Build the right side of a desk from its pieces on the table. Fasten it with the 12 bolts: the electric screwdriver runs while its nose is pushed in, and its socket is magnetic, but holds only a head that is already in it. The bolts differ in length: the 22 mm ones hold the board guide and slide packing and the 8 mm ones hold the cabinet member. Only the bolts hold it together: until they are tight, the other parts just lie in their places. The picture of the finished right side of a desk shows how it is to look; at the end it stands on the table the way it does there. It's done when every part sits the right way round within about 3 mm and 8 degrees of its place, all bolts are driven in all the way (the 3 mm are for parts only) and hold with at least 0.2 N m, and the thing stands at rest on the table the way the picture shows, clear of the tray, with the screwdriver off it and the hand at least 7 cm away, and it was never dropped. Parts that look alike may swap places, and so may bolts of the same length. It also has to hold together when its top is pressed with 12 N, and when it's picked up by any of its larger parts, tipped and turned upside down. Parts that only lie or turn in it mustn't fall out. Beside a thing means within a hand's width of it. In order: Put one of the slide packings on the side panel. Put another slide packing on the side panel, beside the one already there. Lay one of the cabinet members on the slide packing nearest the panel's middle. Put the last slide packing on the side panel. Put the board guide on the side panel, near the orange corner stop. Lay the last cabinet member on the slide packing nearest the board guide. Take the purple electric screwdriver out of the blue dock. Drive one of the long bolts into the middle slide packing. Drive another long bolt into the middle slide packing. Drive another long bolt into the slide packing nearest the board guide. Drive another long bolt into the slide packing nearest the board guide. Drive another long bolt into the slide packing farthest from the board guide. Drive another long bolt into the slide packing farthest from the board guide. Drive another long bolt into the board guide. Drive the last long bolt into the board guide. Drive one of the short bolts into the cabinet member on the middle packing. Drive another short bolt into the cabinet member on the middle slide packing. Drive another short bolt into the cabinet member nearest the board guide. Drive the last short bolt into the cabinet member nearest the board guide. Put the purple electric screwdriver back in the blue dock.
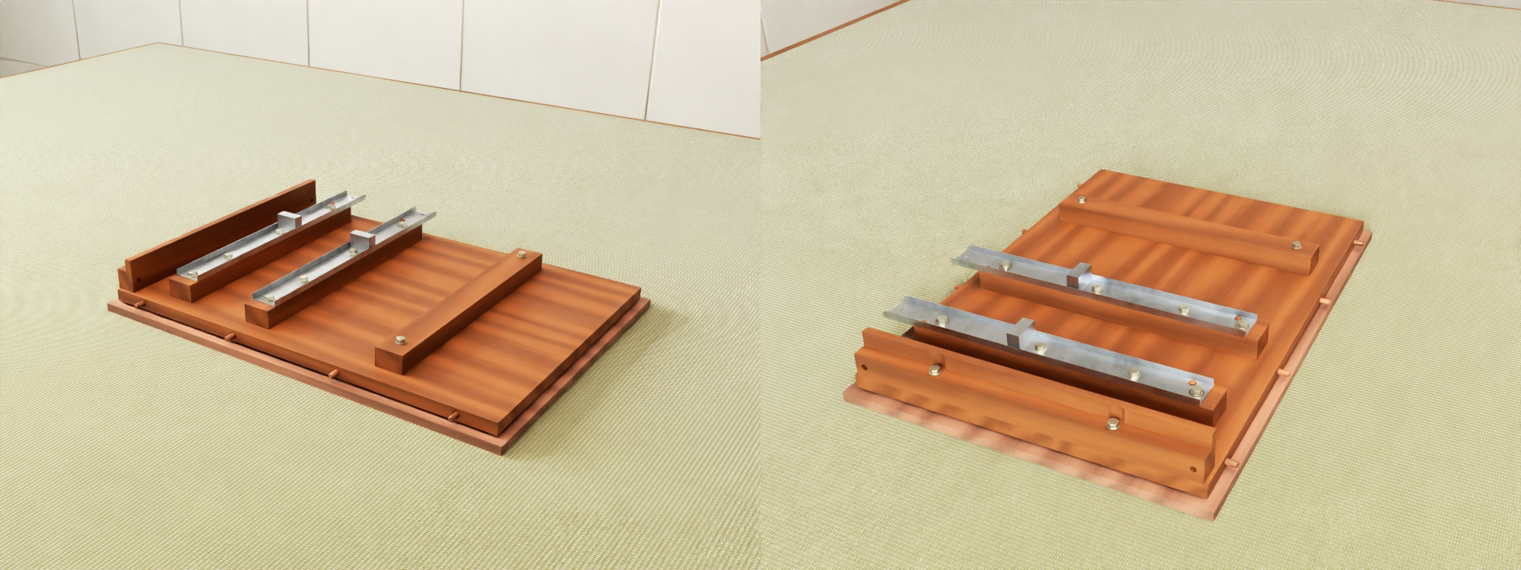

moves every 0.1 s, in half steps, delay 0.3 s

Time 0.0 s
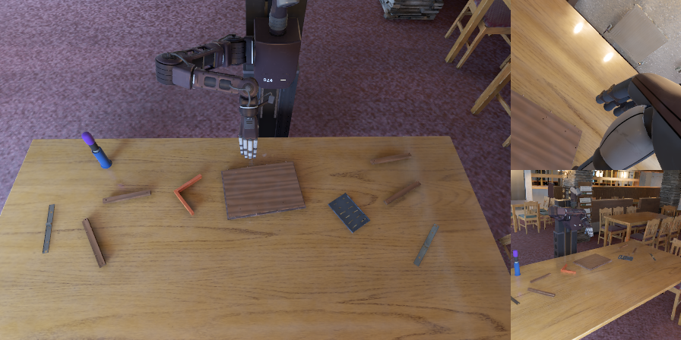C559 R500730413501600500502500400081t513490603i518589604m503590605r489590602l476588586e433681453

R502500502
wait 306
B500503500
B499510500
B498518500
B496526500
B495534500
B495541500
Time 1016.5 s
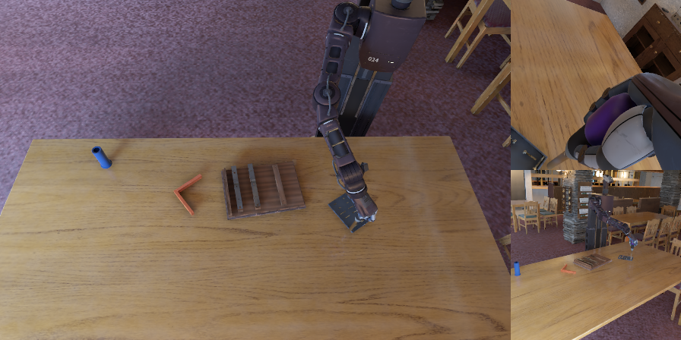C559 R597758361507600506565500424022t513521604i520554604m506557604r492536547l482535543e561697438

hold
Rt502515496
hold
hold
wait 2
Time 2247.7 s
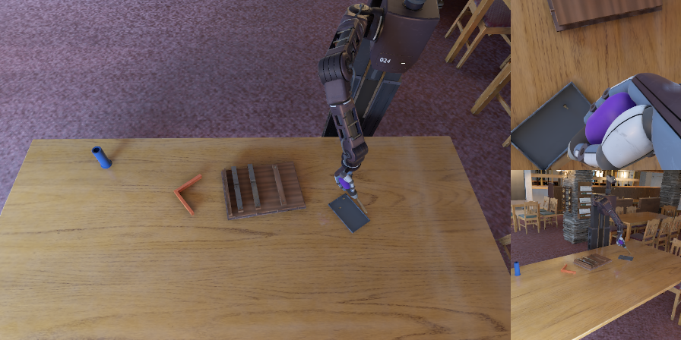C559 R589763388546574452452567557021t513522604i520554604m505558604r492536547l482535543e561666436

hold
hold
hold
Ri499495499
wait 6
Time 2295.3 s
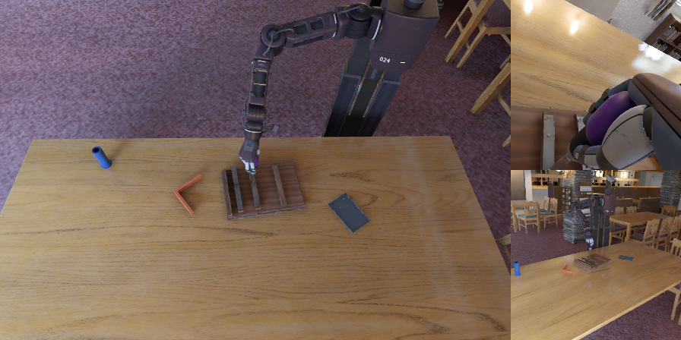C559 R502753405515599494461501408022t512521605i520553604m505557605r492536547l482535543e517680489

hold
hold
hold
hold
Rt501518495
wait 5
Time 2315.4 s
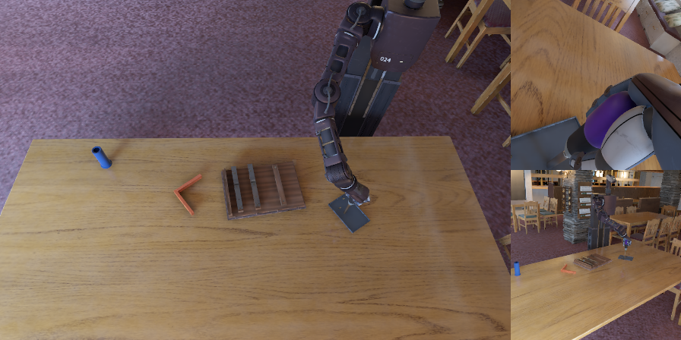C559 R594763379504599515593501464036t513514605i520561605m506563605r492534553l482533548e561698441

Rt500514497i500495499m500494498r500500499l500500499
Rt501517496i499492498m499492498l501500498
Rt501510498i500496500m500497500r500500498
Rt501512497i500497500m500496499r500500498l501501498
Rr500500498
Rt501516496i499493499m500492498r500500498l500500498
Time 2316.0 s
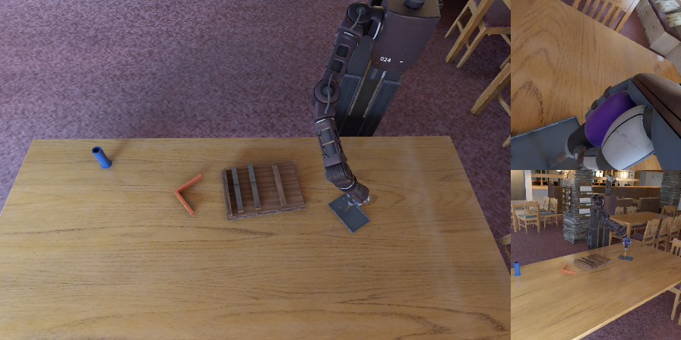C559 R594762379504599515593501464024t513521604i520557605m505559604r492534552l483533547e561698441

Rr500500498l500500498
Rr500500498
Rr500500498l500500498
Rr499501498l500501499
hold
Rl500501499
Rr500501499
hold
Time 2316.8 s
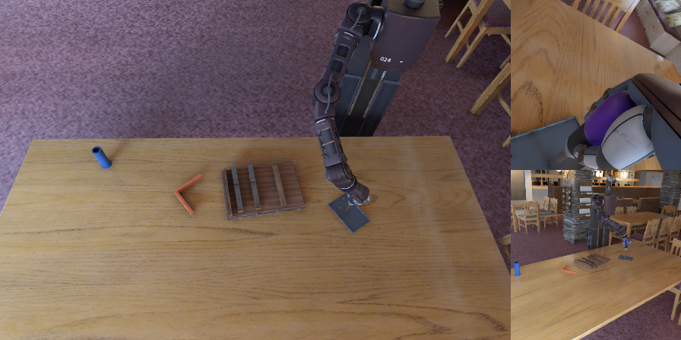C559 R594762379504599515593501464023t513521604i519556605m506558604r491535547l482535543e561698441

Rr500501499
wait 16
Rt500516496
R504500502
R502498502
R502492500
R502486502
R504478502
R504474502
R502478502i499493498
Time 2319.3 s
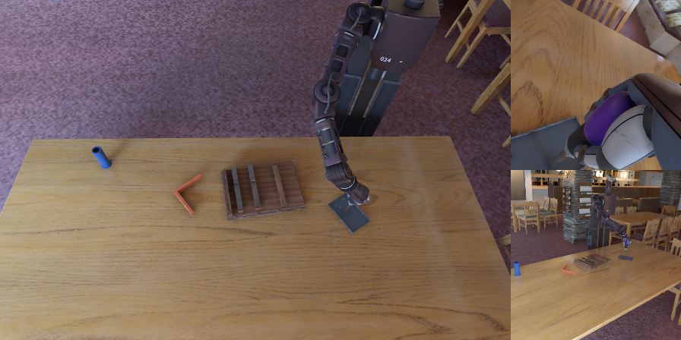C559 R594762379504599515593501464023t512521604i519556605m506558604r491536547l482535542e560697441

R502484502
Rt502516496
Rt502516495
hold
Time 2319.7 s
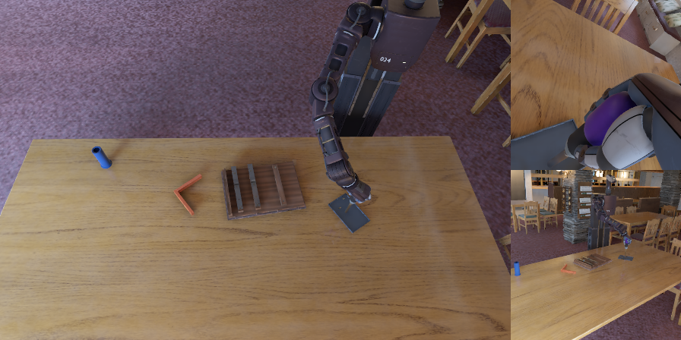C559 R594758379504599515593501464023t512521604i519556605m506558605r491536547l482535542e558695441

hold
Rm499492498
hold
hold
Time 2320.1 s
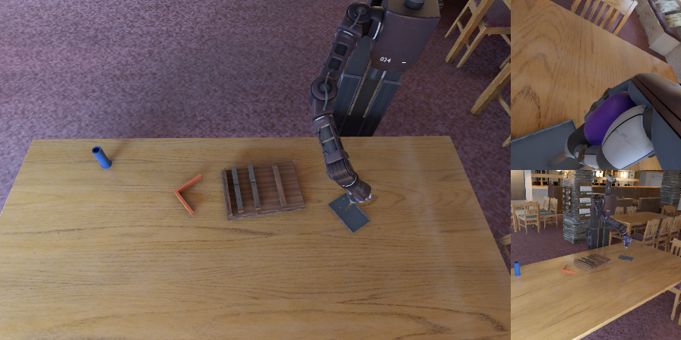C559 R594758379504599515593501464023t513522604i519556605m506558605r491536547l482535542e558695441

Rm500492497
hold
hold
hold
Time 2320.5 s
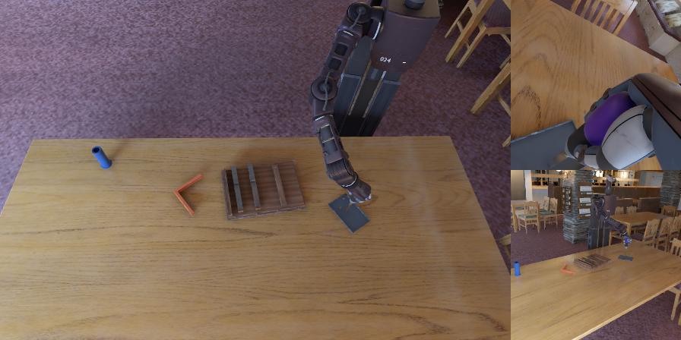C559 R594758379504599515593501464023t513521604i519556605m505558605r491536547l482535542e558695441

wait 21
Rt501516496
hold
hold
hold
hold
hold
hold
hold
hold
hold
hold
hold
hold
hold
hold
R500496504
R496496508
R492496510
R490498514500500502500
R490498514
R492496512500498502500
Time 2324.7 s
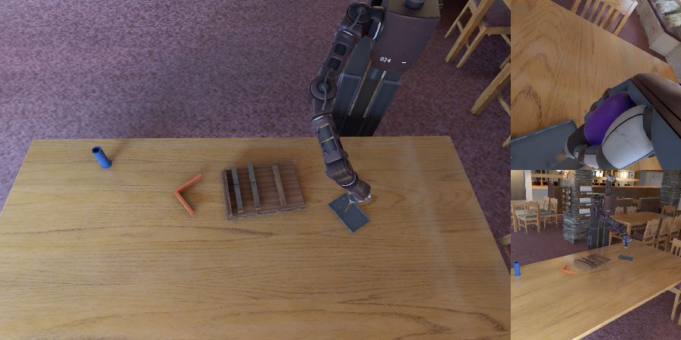C559 R593758380504599515593501464023t513521604i519556605m505558605r491536547l482535542e557695442

R496496508
hold
hold
hold
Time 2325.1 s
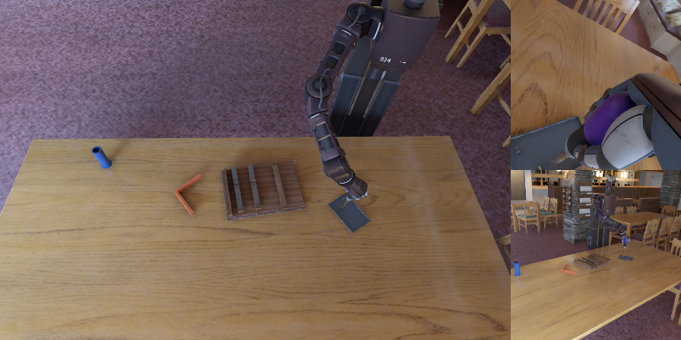C559 R591758382503599515594502465023t513521604i519556605m505558605r491536547l482535542e554695443

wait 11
Rt500516496
hold
hold
hold
hold
